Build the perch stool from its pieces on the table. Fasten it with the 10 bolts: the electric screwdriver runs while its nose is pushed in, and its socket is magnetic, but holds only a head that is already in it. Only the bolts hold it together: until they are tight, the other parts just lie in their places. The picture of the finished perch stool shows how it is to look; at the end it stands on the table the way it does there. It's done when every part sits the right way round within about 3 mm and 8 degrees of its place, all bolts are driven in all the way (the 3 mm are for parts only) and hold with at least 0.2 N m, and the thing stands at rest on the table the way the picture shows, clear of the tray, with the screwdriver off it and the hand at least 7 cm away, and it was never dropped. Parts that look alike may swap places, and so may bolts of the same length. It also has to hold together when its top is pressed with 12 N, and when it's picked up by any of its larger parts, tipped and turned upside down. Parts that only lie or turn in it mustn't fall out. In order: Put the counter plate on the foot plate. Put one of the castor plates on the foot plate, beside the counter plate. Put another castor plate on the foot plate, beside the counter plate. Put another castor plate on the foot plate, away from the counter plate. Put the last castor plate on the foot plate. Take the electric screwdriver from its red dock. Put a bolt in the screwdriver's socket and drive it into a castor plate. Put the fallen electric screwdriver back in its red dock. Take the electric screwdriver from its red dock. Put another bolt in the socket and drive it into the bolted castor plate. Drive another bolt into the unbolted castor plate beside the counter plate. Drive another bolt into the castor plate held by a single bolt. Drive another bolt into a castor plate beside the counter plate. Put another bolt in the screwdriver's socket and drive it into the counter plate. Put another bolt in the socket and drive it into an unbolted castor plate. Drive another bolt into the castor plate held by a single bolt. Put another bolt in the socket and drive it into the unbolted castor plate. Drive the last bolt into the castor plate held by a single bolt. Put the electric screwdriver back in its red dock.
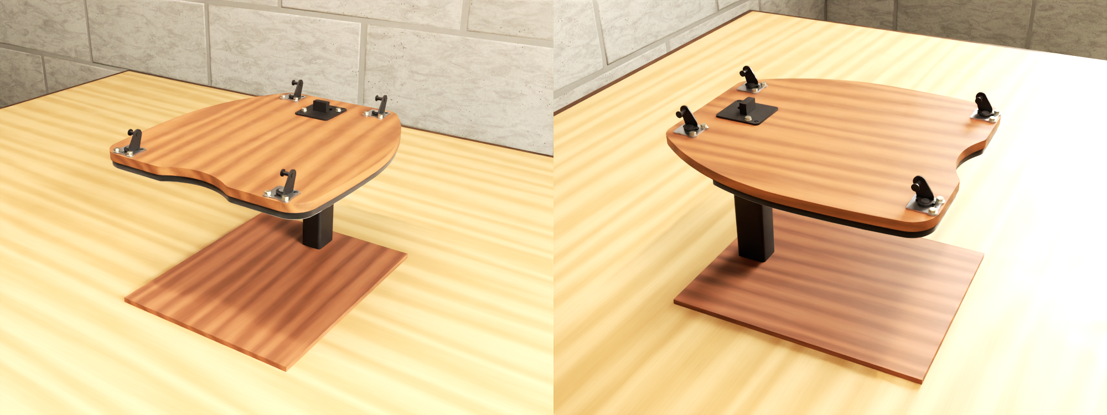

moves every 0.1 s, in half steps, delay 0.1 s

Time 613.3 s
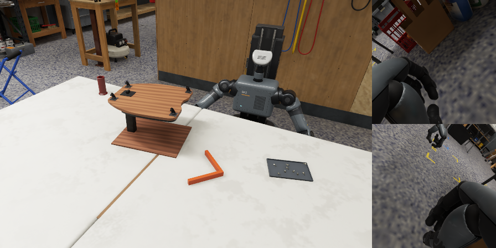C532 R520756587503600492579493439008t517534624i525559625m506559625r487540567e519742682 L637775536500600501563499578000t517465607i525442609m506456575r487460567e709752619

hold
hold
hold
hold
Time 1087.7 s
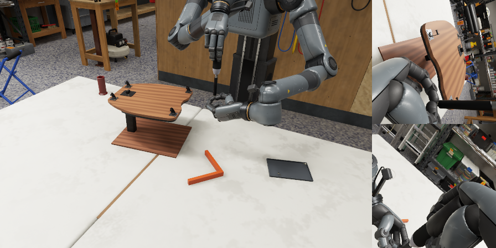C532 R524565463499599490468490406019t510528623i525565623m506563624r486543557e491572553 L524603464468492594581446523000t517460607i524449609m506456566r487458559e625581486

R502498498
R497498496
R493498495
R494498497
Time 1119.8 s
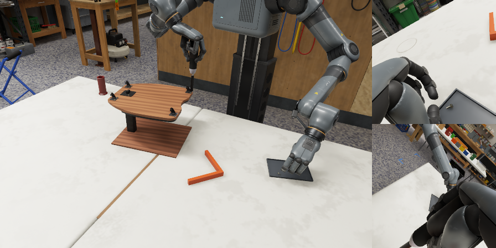C532 R506577495508600496594491468018t508530622i525565623m506563624r486543557e463567581 L586648420476597507552507585000t517466607i525442608m506456575r487459566e655574509

hold
hold
Re487486510
hold
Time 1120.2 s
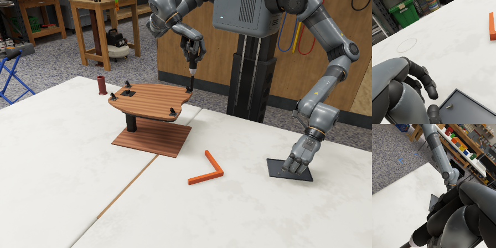C532 R506577495508600496594491467018t508530622i525565623m506563624r486543557e461565581 L586648420476597507552507585000t517466607i525442608m506456575r487459566e655574509

hold
hold
hold
hold
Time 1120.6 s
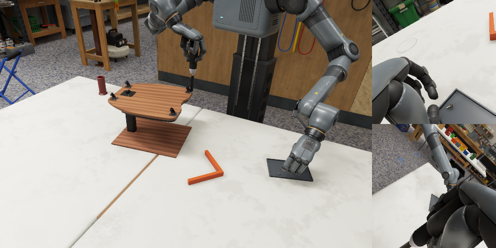C532 R506577495508600496594491467018t508530622i525565623m506563624r486543557e461564582 L586648420476597507552507585000t517466607i525442608m506456575r487459566e655574509

hold
hold
hold
hold
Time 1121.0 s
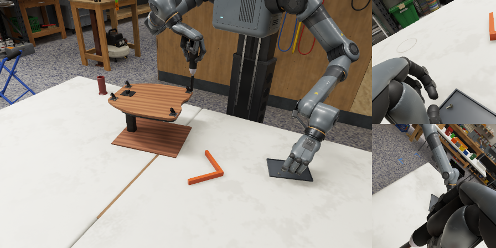C532 R506577495508600496594491467018t508530622i525565624m506563624r486543557e461564582 L586648420476597507552507585000t517466607i525442608m506456575r487459566e655574509

hold
hold
hold
hold
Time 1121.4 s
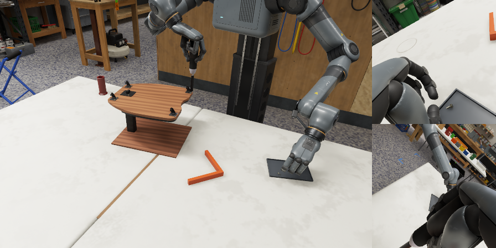C532 R506577495508600496594491467018t508530622i525565624m506563624r486543557e461564582 L586648420476597507552507585000t517466607i525442608m506456575r487459566e655574509

hold
hold
hold
hold
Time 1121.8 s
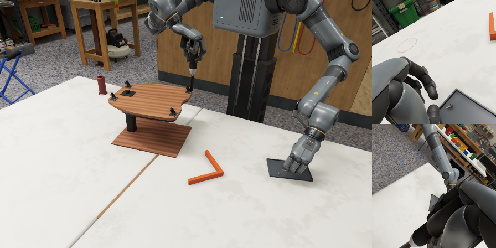C532 R506577495508600496594491467018t508530622i525565624m506563624r486543557e461564582 L586648420476597507552507585000t517466607i525442608m506456575r487459566e655574509

hold
hold
hold
hold
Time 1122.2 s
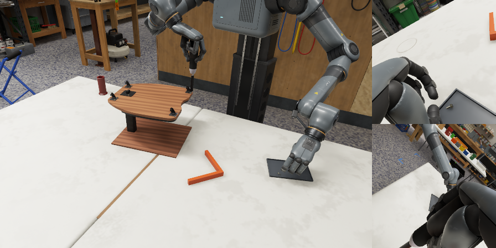C532 R506577495508600496594491467018t508530622i525565624m506563624r486543557e461564582 L586648420476597507552507585000t517466607i525442608m506456575r487459566e655574509

hold
hold
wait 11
Lt500498500i500501500
L496500498500506498500t500494500i500504500
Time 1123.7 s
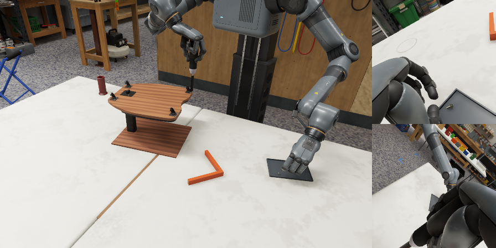C532 R506577495508600496594491467018t508530622i525565624m506563624r486543557e461564582 L586648420476597507552507585000t517466607i525442608m506456575r487459566e655574509

L492496497498512498500
L491498495496520498500i500504500
L489502495495530495500t500497500i500504500
L487506492495536493500t500501500i500501500
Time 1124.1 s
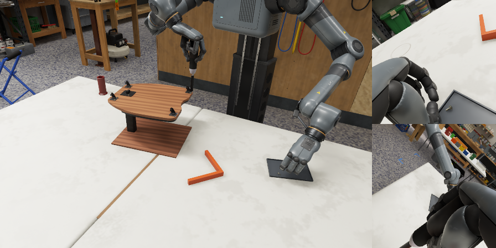C532 R506577495508600496594491467018t508530622i525565624m506563624r486543557e461564582 L585648420480598507565508576000t517460607i525447609m506456575r487459566e657569502

L487508494495536493500t500499499i500502499m500500498r500500499
L487508494497536496500t501498499i500502499m500500497r500500497
L484508496497536496500
L482508496495536493500t500498499m500500497r500500497
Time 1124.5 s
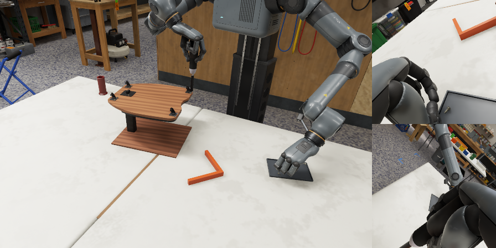C532 R506577495508600496594491467018t508530622i525565624m506563624r486543557e461564582 L582649419486599508583508555000t518460607i524448608m506456572r487459564e654564493

L484510496495536493500m500500497r500500497
L488510497495536495500m500500497
L492510497495536493500m500500497r500499498
L492510497495534493500
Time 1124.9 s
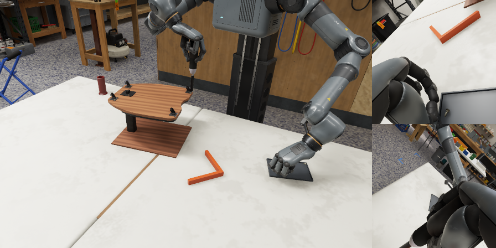C532 R506577495508600496594491467018t508530622i525565624m506563624r486543557e461564582 L580651419493600506595505529000t517459607i524448608m506456569r487459561e649565488

L494510497495534493500
L496510498495536493500
L496508498495536495500
L496506500497530496500
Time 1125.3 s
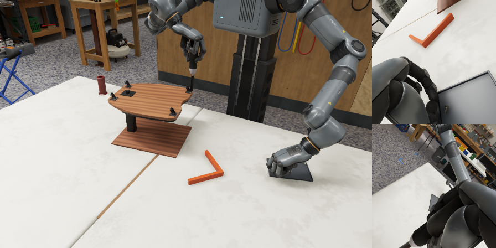C532 R506577495508600496594491467018t508530622i525565624m506563624r486543557e461564582 L580653419498600502600502502000t517459607i524448608m506456568r487458560e644567485

L498506500499520496500
L498504498498512498500
L498504498
hold
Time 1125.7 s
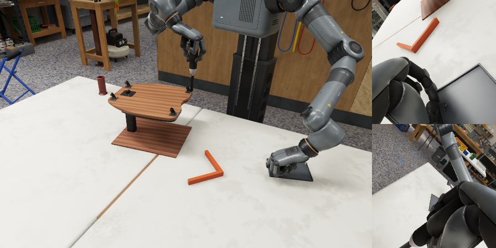C532 R506577495508600496594491467018t508530622i525565624m506563624r486543557e461564582 L580653419499600501600501492000t517459607i524448608m506456568r487458560e642567483

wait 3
L498504498
L498506498
L499508496
L499506496
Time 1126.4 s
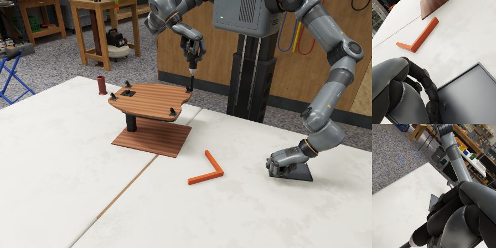C532 R506577495508600496594491467018t508530622i525565624m506563624r486543557e461564582 L580654419500600501600501492000t517459607i524448608m506456568r487458560e641568483

L496506498
hold
L498504498
hold
hold
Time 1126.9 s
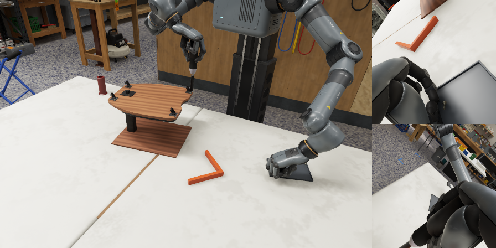C532 R506577495508600496594491467018t508530622i525565624m506563623r486543557e461564582 L579655419499600501600501492000t517459607i524448608m506456568r487458560e641568483

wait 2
L500504502
L501504506
L503504508
L503504508
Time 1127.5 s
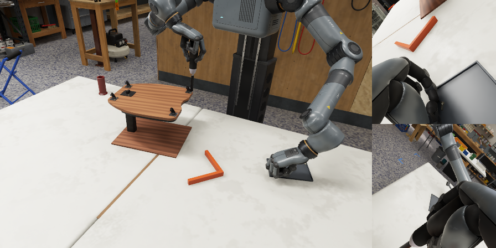C532 R506577495508600496594491467018t508530622i525565624m506563623r486543557e461564582 L580655420500600501600501492000t517459607i524448608m506456568r487458560e642568484

L503504508
L503502508
L503502506
L503502506
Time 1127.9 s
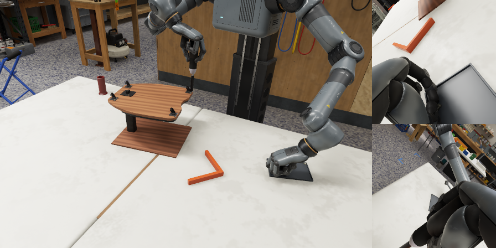C532 R506577495508600496594491467018t508530622i525565624m506563623r486543557e461564582 L581655422499600501600501492000t517459607i524448608m506456568r487458560e644568485

L503502506
L503500504
L502496502
L500494502
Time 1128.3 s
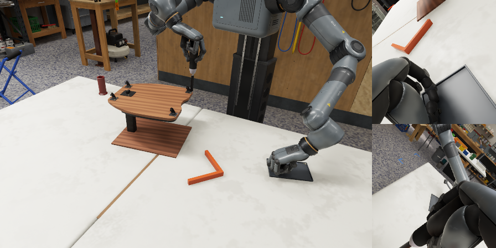C532 R506577495508600496594491467018t508530622i525565624m506563623r486543557e461564582 L582655424500600501600501492000t517459607i524448608m506456568r487458560e646567486

L498496500
hold
hold
hold
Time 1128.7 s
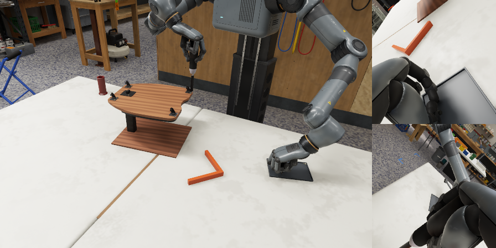C532 R506577495508600496594491467018t508530622i525565624m506563623r486543557e461564582 L582654424499600501600501492000t517459607i524448608m506456568r487458560e646566486

hold
L498494498i500501499m500500501
L502480496t500502500i500498500m500500503r500501503
L507472495t500505501i500495501m500500506r500501505
R498526500 L507474495t500506501i500494501m500500506r500501505
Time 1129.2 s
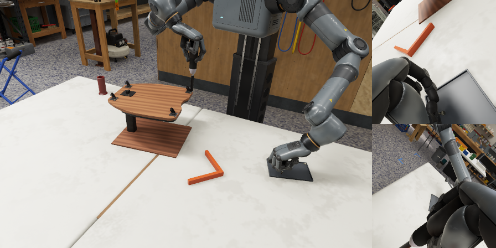C532 R506577495508600496594491467018t508530622i525565624m506563623r486543557e461564582 L583650424499600501600501492000t517461607i525446608m506456571r487459563e648564487

L504482497r500501504
Lr500500502
hold
hold
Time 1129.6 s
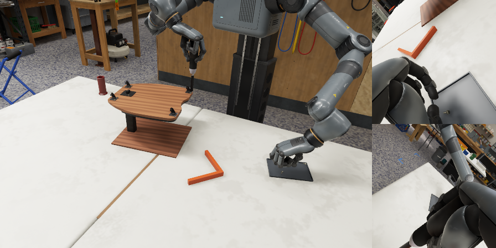C532 R506577495508600496594491467018t508530622i525565624m506563623r486543557e461564582 L584647424499600501600501492000t517466608i525442609m506456575r487460567e650563487

hold
hold
hold
hold
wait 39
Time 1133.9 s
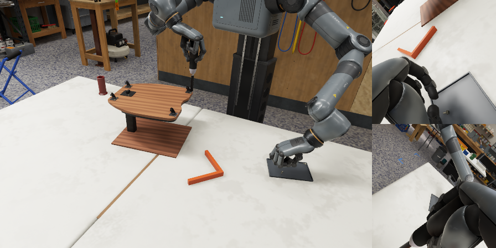C532 R506577495508600496594491467018t508530622i525565624m506563623r486543557e461564582 L584647424499600501600501492000t517466608i525442609m506456575r487460567e650563487

hold
hold
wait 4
L498502498500500498500
R496516500 L499510496504504497500
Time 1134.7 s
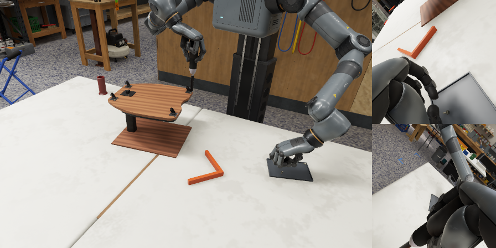C532 R506577495508600496594491467018t508530622i525565624m506563623r486543557e461564582 L584647424500600501600500492000t517466608i525442609m506456575r487460567e650563487

R496504500 L499518494507510495500
R496488498 L499522494511516493500
R498474498 L501522494515520492500
R502462500i499486495 L500522496517522490500
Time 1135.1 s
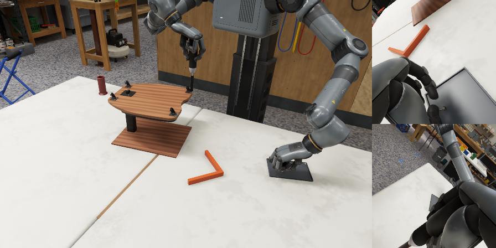C532 R505575494508600497594492467018t510530622i525566624m506563624r486543557e460563581 L584652423505599509598497481000t517466608i525442609m506456575r487460567e641566481

R502450502 L500518498517522490500
R502460500500504500500t509535485i499485495 L500514500513518492500
R502470498500512500500 L500510500509512493500
R507478495500522500500 L500506500504506497500
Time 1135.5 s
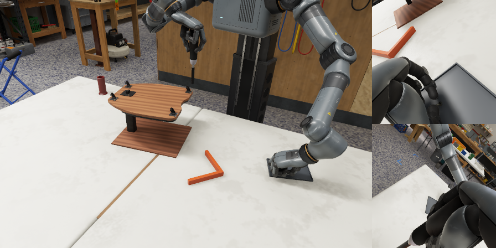C532 R505566494508600497593492463018t510530622i525566624m506563624r486543557e459560579 L584655423513597518594494467000t517466608i525442609m506456575r487460567e629567475

R509480489500532500500
R514484484500536500500
R517486478500538500500
R522488470500538500500t509534485
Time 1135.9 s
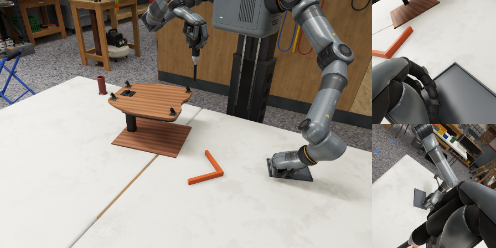C532 R508563490506600495580492440018t510530622i525566624m506563624r486543557e459559579 L584655423513597519594494466000t517466608i525442609m506456575r487460567e629567475

R524492467498536500500t508534485
R527494465498536500500
R529492465500538500500
R527492465500538500500
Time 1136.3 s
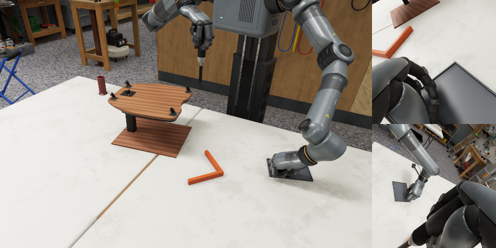C532 R513561482505600494559492420018t509530622i525566624m506563624r486543557e460559574 L584655423513597519594493466000t517466608i525442609m506456575r487460567e629567475

R527492465498538500500
R525492465498536500500
R524494467500536500500
R522494470500538502500
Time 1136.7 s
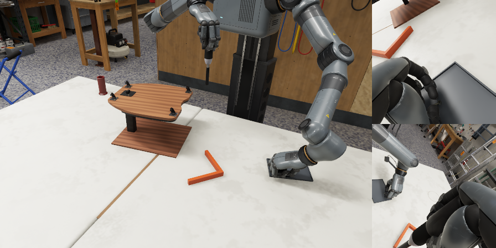C532 R519560474503600493534492406018t509530622i525566624m506563624r486543557e464557566 L584655423514597519594493466000t517466608i525442609m506456575r487460567e629567475

R522492472498538502500
R522494472498538500500
R519496474500536500500
R515502478500536500500
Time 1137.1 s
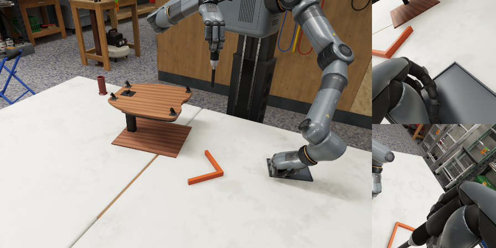C532 R523559467500600492506492400018t509530622i525566624m506563624r486543557e469556558 L584655423513597519594493466000t517466608i525442609m506456575r487460567e629567475

R512504481500538500500
R510508487500538502500t508534485
R507512493498536502500
R504514497498530500500
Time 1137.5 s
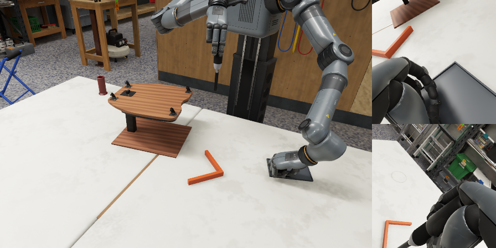C532 R525561464498600492477491403018t509530622i525566624m506563624r486543557e474555552 L584655422513597519594493466000t517466608i525442609m506456575r487460567e629567475

R502510500500522500500
R500504500
R500500500500502500500
hold
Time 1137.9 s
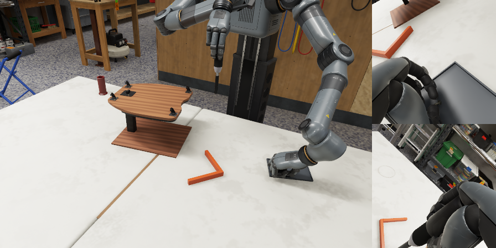C532 R525563463497600492468491406017t508530622i525566624m506563624r486543557e476556551 L584655423513597519594493466000t517466608i525442609m506456575r487460567e629567475

R500498502
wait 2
L500502502
hold
L500504500
hold
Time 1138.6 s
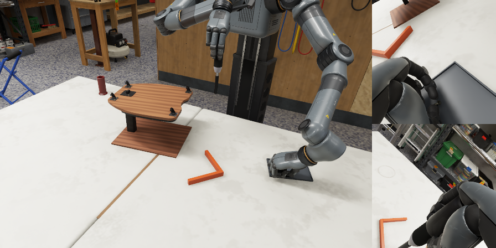C532 R525563463497600492468491406017t508530622i525566624m506563624r486543557e476556551 L584656423513597519594494466000t517466608i525442609m506456575r487460567e628568475

L500502502
L500502502
L500504502
L500500500
hold
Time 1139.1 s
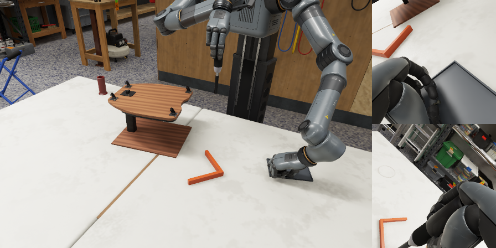C532 R525563464497600492468491406017t508530622i525566624m506563624r486543557e476556551 L584656423513597519594494466000t517466608i525442609m506456575r487460567e628568475

hold
hold
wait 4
Lt501498500i500502500
Lt500494500i499505500
